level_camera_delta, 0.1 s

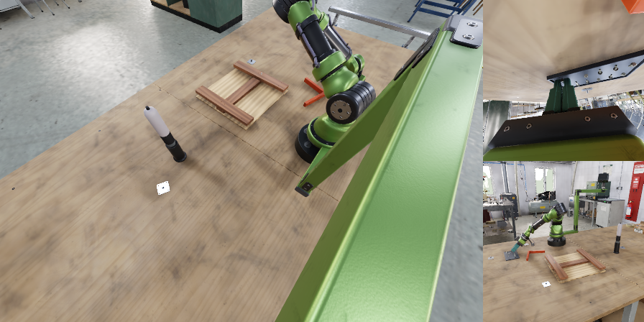R 504 506 665, 53 72 45, -65 0 76, 6. Camera 527, 0 88 47, 100 0 0

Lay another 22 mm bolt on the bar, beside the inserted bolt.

R500498501500500500494
